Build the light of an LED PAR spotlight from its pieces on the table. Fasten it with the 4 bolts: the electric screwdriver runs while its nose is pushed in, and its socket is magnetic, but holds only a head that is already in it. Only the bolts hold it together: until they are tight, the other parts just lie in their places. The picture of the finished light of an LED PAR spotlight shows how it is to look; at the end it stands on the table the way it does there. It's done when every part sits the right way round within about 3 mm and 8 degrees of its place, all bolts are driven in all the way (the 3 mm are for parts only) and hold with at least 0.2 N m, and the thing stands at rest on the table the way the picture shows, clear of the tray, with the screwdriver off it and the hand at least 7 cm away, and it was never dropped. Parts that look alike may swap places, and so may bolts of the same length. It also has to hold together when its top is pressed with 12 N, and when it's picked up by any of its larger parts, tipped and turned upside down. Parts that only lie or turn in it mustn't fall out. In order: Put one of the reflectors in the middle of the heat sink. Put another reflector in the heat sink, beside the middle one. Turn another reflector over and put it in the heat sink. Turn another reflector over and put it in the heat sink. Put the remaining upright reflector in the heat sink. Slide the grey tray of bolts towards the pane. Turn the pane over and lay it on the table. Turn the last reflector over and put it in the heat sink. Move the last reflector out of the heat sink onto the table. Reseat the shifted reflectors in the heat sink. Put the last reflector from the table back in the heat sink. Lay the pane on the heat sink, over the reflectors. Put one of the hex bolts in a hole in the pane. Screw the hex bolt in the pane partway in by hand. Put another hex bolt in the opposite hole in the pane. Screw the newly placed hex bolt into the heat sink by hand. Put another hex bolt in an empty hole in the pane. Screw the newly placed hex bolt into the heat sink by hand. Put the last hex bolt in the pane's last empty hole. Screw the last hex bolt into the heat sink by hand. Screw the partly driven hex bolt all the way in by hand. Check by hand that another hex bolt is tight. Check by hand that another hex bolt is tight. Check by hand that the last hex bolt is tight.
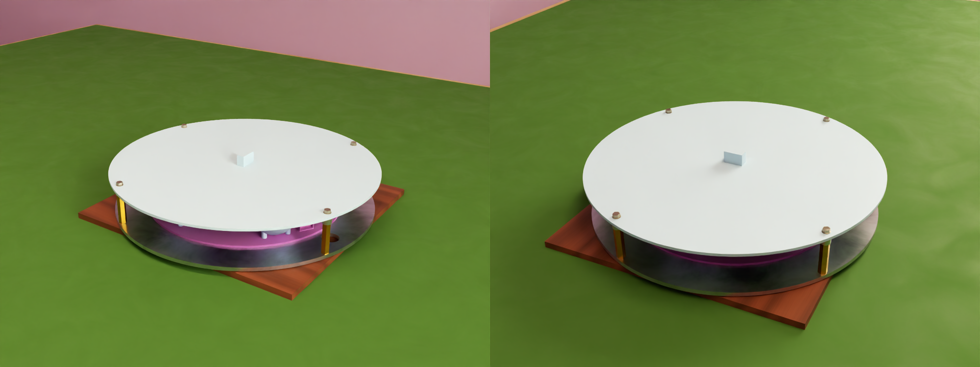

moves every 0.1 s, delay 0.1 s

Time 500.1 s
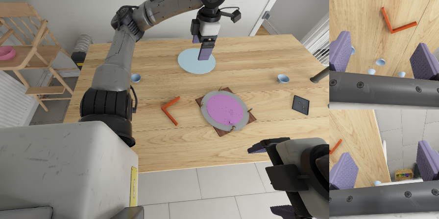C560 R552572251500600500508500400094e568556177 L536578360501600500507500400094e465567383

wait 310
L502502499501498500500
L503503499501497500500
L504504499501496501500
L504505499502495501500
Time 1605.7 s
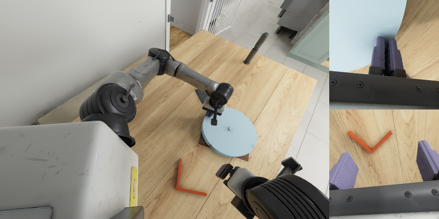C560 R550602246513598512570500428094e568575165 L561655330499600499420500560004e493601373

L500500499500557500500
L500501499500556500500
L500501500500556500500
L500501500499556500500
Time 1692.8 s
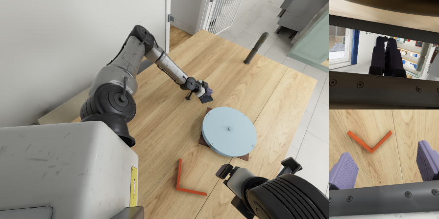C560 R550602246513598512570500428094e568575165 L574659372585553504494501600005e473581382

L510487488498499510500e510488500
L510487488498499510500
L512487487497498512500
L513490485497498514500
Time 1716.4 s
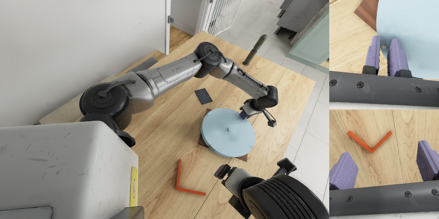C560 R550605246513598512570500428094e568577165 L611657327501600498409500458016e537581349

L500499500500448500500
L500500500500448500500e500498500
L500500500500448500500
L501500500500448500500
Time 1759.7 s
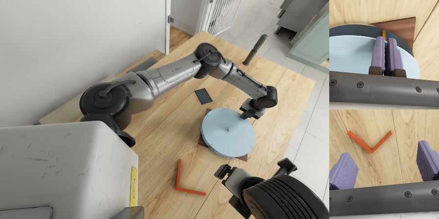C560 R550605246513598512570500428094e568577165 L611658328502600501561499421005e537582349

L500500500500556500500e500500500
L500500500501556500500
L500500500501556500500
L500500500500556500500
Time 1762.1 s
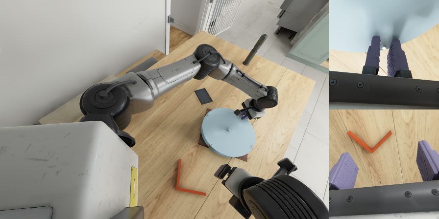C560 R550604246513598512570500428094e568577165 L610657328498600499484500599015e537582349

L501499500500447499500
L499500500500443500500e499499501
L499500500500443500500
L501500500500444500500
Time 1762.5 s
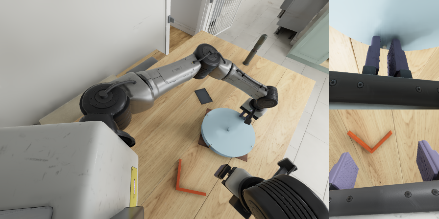C560 R550604246513598512570500428094e568576165 L610657328499600498422500562016e537582349

L500501500500444500500e501499499
L500501500500444500500
L500499500500444500500
L500500500500444500500e500499500
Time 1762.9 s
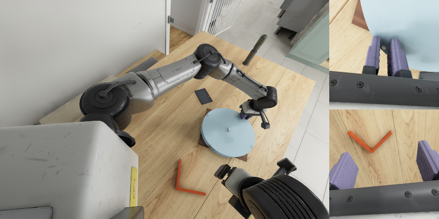C560 R550605246513598512570500428094e568577164 L611658327501600498401500487016e537583349

L500500500500443500500
L501499500500444500500
L500500499500443500500e501499500
L499500500500444500500
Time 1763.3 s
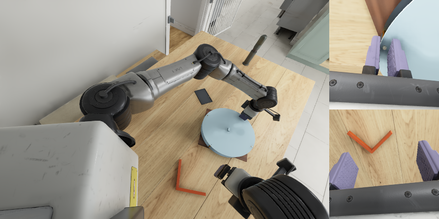C560 R550605246513598512570500428094e568577164 L611658327501600499441500419016e537582349

L500500500500444500500
L500500500500444500500e501498499
L500501499500444500500
L500500500500443500500
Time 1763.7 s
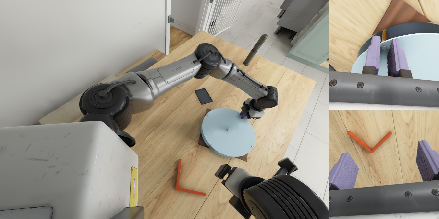C560 R550604246513598512570500428094e568577165 L611658328501600500517500401016e538581349

L500500501500443500500e500499500
L500500501500444500500
L500500500500444500500
L500500500500444500500e500498500
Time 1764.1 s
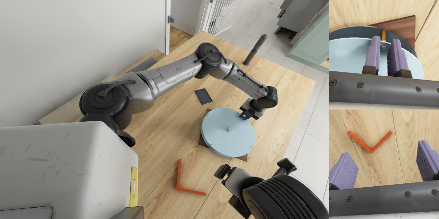C560 R550605246513598512570500428094e568577164 L611658328501600501583500445016e538582349

L500500500500444500500
L501499500500444499500
L500500500500444500500e500498500
L499500500500445500500
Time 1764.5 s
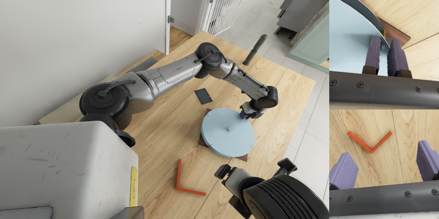C560 R550604246513598512570500428094e568577165 L611657328500600501598500522016e538581349

L500500500500461500500
L500500500500483500500
hold
hold
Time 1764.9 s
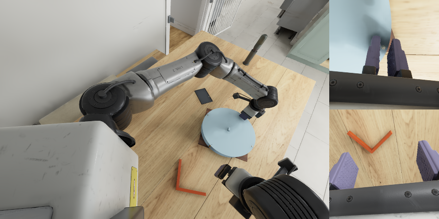C560 R550604246513598512570500428094e568576165 L611657328499600501578500562015e538580349

hold
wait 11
L500500500500500500484
hold
hold
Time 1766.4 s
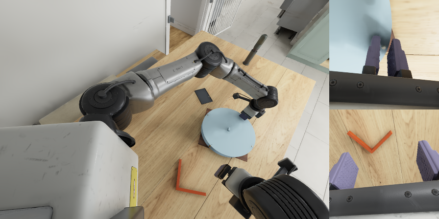C560 R550604246513598512570500428094e568576165 L611657328499600501579500562010e538580349

hold
hold
hold
L500500500500507500500
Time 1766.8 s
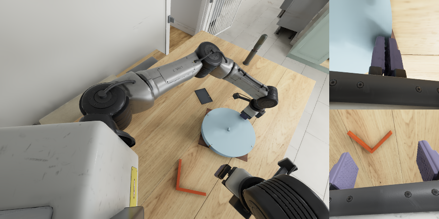C560 R550604246513598512570500428094e568576165 L611657328499600500579500562005e538580349

L500500500500527500500
L500499500500545500500e500499500
L500500500500554500500
L500500500500556500500
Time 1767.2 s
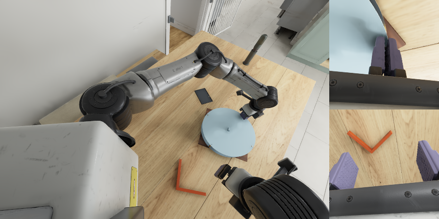C560 R550604246513598512570500428094e568577165 L611658328500600501599500512004e538581349

L500500500500557500500e499499501
L500499500500557500500
L500499500500556500500
L500499500500556500500e499500500
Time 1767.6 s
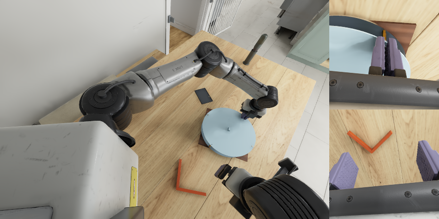C560 R550604246513598512570500428094e568576165 L611657328501600501578500437004e537581349

L500499500500556500500
L500499500500556500500
L500499500500556500500e500500500
L500499500500557500500
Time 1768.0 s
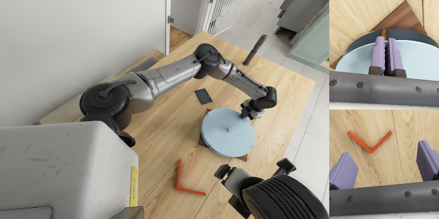C560 R550605246513598512570500428094e568577164 L611658328502600500509500400004e537582349

L500499500500557500500
L500499500500556500500e501499500
L501499500500556500500
L501499500500556500500
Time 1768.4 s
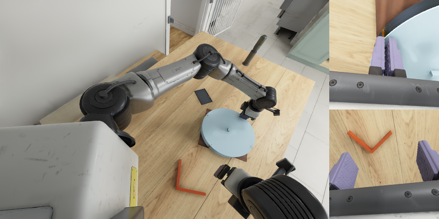C560 R550605246513598512570500428094e568577164 L611658327501600499434500425004e537582349

L501499500500556500500
L501499500500557500500e501499500
L501499500500557500500
L500499500500556500500
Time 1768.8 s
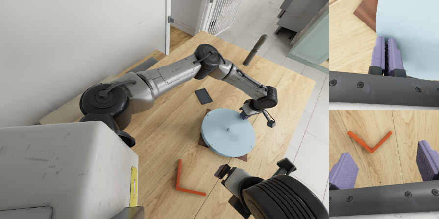C560 R550604246513598512570500428094e568576165 L611657327500600498400500496004e537582349

L500500500500556499500e500499500
L500500500500556500500
L500500500500557500500
L500500500500556500500
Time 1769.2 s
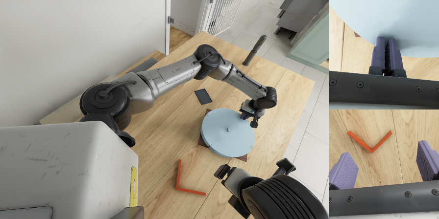C560 R550605246513598512570500428094e568577164 L610659328499600499428500569004e537583349

L500500500500556500500e500499500
L500500500500550500514
L500500500500529500511
L500500500500510500500
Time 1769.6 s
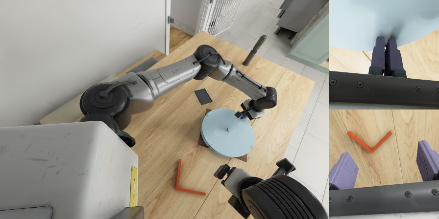C560 R550605246513598512570500428094e568577164 L610659328499600499485500599007e537583349

hold
L500500500500500500500
hold
L500500500500493500500
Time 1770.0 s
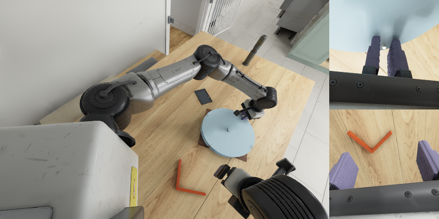C560 R550605246513598512570500428094e568577164 L610659328499600499486500599015e537583349

L500500500500473500500
L500500500500455500500e501499500
L500500500500446500500
L500499500500444500500
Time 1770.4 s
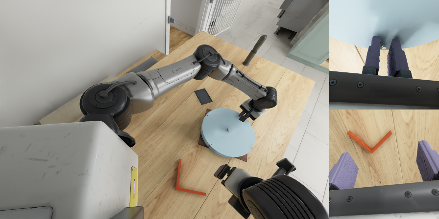C560 R550605246513598512570500428094e568577164 L610658328499600499437500578015e537583349

L500499499500443500500e500498500
L500500500500444500500
L501500500500444500500
L500500501500444500500e500498500
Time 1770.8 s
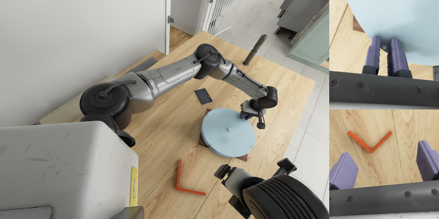C560 R550605246513598512570500428094e568577165 L611658327500600498400500508015e537583349

L500500500500444500500
L501499500500444500500
L500500500500444500500e500499500
L499500500500444500500
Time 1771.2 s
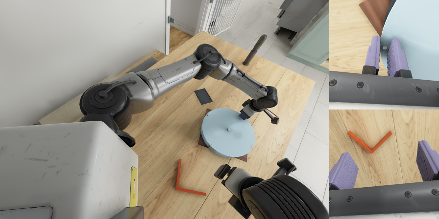C560 R550605246513598512570500428094e568577165 L611658327501600499425500434015e537582349

L500500500500444500500
L500501500500443500500e500499500
L500500500500443500500
L500499500500444500500
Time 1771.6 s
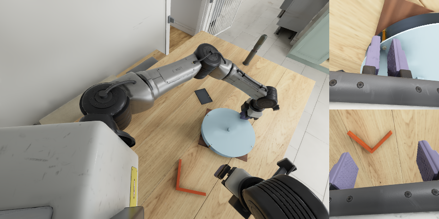C560 R550604246513598512570500428094e568577165 L611658328502600500496500400015e537581349

L500500500500444500500e500498500
L500500500500444500500
L500499500500444500500
L500500500500444500500e500498500
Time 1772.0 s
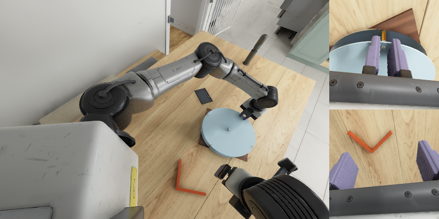C560 R550604246513598512570500428094e568576165 L611657328501600501569500428015e537581349

L500501500500444500500
L500500500500444500500
L500499500500444500500e500498500
L500500500500444500500
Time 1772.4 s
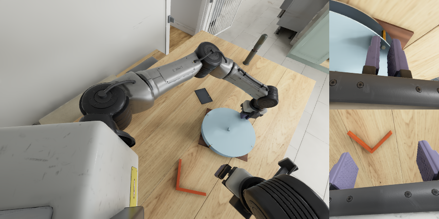C560 R550604246513598512570500428094e568576165 L611657329500600501600500499015e538580349

L501500499500444500500
L500500500500450500500
L500500500500470500500e500497500
hold
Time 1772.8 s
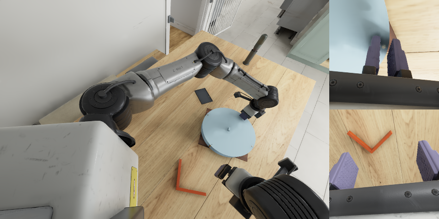C560 R550604246513598512570500428094e568576165 L611657329499600500580501560015e538580349

L500500500500499500500
hold
hold
L500500500
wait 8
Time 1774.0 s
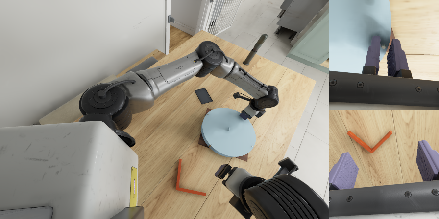C560 R550604246513598512570500428094e568576165 L611657328499600500579501561015e538579348

hold
hold
hold
L500500500500500500484
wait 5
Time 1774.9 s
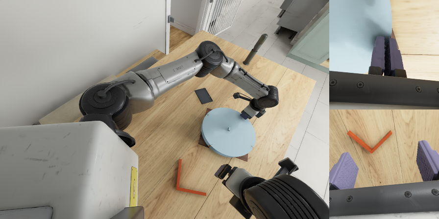C560 R550604246513598512570500428094e568576165 L611657328499600500579501561005e538579348

L500500500500508500500
L500500500500529499500
L500500500500547499500
L500500500500554500500e500500500
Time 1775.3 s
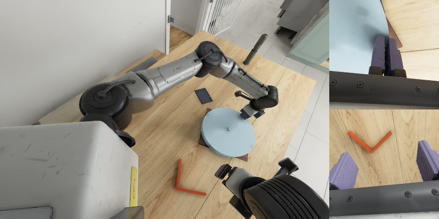C560 R550604246513598512570500428094e568576165 L611657328500600501596500529004e537580349

L501500500500556500500
L501500500500557500500
L501500501500556500500e500500500
L501500501500556500500
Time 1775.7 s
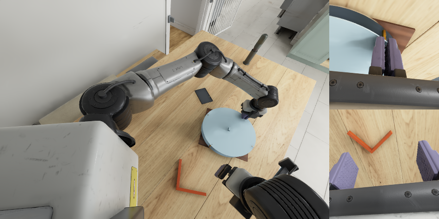C560 R550603246513598512570500428094e568576165 L611656328500600500587500451004e538580349

L501500501500556499500
L501500500500556499500e499500500
L501500500500556499500
L501500500501556500500
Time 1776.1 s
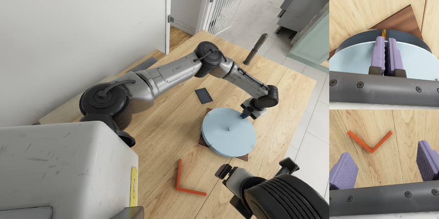C560 R550604246513598512570500428094e568576165 L611657328501600500526499403004e537581349

L501500500500556500500e500501500
L501500500500557499500
L501500500500557499500
L501500500500556499500e500499499
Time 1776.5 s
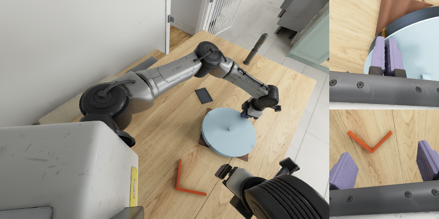C560 R550603246513598512570500428094e568576165 L611656327502600499448500415004e537581349

L501500500500556500500
L501500500500556500500
L501500500500557500500
L500500500500556500500e500499501
